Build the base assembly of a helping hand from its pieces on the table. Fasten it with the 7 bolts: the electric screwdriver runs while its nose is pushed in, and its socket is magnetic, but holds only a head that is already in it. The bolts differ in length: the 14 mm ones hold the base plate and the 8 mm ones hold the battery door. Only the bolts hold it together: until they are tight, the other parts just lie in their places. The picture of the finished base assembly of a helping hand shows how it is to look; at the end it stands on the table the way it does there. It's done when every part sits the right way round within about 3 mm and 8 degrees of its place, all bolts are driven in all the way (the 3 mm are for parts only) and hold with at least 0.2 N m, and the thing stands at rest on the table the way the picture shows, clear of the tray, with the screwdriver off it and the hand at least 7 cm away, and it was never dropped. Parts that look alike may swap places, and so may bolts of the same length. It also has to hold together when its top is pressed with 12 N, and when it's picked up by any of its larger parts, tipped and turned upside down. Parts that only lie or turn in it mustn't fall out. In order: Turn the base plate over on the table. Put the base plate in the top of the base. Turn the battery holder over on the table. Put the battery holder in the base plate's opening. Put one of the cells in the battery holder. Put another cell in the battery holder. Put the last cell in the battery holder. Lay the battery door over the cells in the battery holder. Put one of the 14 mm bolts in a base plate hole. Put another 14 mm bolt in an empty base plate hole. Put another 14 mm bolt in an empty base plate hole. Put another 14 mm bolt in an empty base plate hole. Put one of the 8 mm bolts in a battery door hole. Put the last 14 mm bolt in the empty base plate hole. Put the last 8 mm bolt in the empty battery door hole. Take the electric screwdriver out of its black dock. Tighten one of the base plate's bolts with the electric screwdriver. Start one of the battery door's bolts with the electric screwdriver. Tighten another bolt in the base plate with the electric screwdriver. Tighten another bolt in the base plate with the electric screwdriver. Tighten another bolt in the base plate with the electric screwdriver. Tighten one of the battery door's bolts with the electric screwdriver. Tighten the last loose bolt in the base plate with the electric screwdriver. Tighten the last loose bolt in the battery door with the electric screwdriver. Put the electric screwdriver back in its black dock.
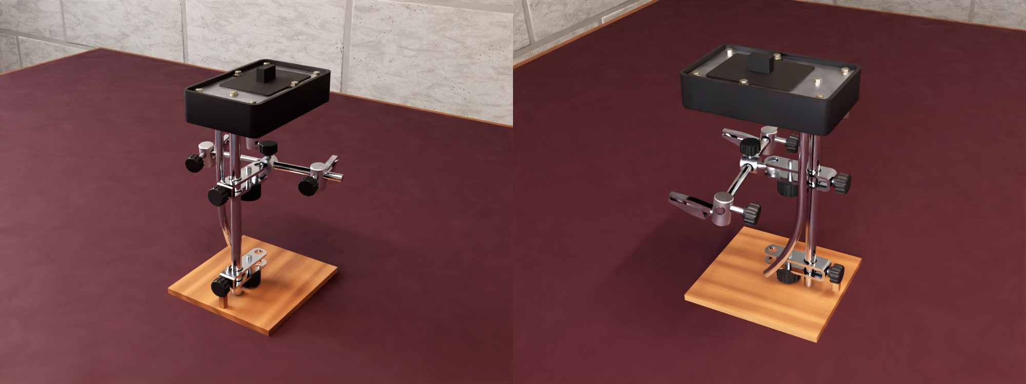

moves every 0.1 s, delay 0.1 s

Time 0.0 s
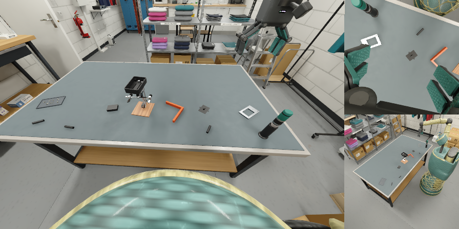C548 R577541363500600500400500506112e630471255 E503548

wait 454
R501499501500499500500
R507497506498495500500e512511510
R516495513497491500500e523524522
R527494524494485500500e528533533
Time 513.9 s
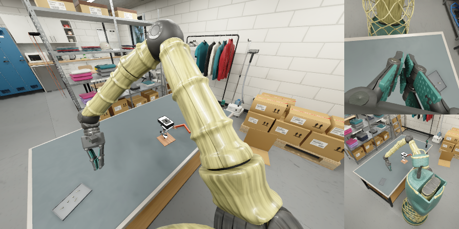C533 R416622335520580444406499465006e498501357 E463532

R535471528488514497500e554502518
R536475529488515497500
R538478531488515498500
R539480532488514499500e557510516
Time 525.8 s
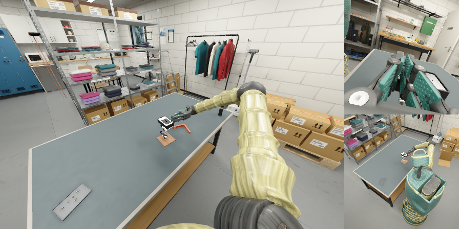C533 R504624428423497436436500577006e596554380 E463532

R499499499500500500515
R500499499500500500505
hold
hold
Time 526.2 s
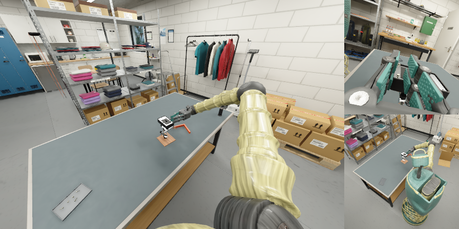C533 R504624428423497436436501577012e595554380 E463532

hold
hold
hold
hold
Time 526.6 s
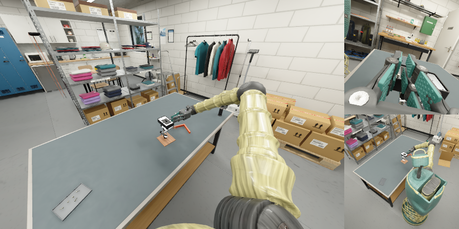C533 R504624428423497436436501577011e595554380 E463532

R499498499
R499497499
R499496499
R500496500
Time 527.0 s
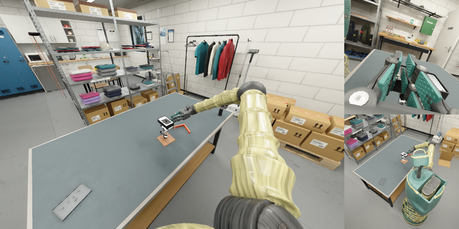C533 R504623428423497436436501577011e596554380 E463532

R500495500500500500509
R500496499
R499497499
hold
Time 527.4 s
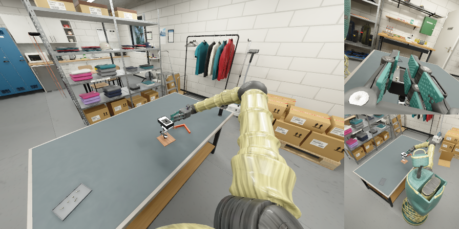C533 R504621428423497436436501577020e596553379 E463532

hold
hold
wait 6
Re494494501
hold
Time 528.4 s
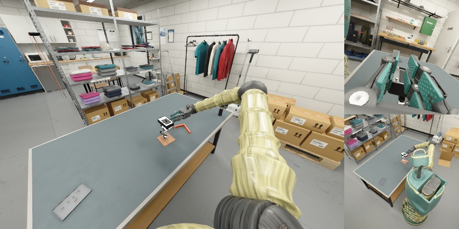C533 R504621428423497436436501577020e596553379 E463532

hold
hold
hold
hold
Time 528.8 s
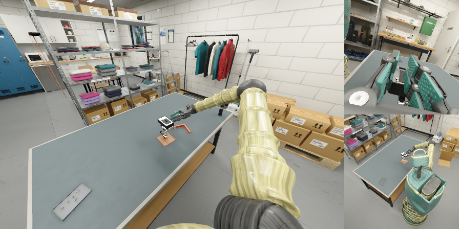C533 R504621428423497436436500577020e595551380 E463532

hold
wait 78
Re508507498
Re516515496
Re519519495
